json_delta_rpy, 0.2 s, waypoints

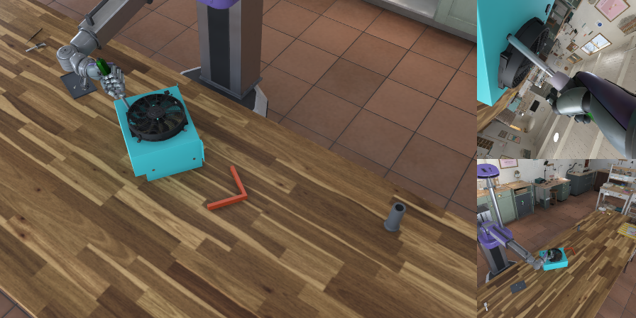R 786 288 263, 55 83 -9, -82 56 9, 0, tips 36 65 102, 19 32 75, 6 29 74, -8 26 69, -19 28 64. Base. Camera 1492 1259 1344, -51 -37 -77, -59 81 0

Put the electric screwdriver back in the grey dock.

{"arm": {"position": {"x": 1.2, "y": 1.7, "z": -0.5}, "rotation": {"roll": -0.2, "pitch": 0.6, "yaw": -0.2}, "thumb": {"thumb_x": -1.4, "thumb_y": 2.3, "thumb_z": -1.7}, "index": {"index_x": 0.4, "index_y": -0.7, "index_z": -1.3}, "middle": {"middle_x": 0.1, "middle_y": 0.6, "middle_z": 0.1}, "ring": {"ring_x": -0.2, "ring_y": 0.0, "ring_z": -0.4}, "little": {"little_x": 2.0, "little_y": 1.0, "little_z": -7.0}}, "base": {"forward": 0.0, "left": -0.1, "turn_left": 0.0}}
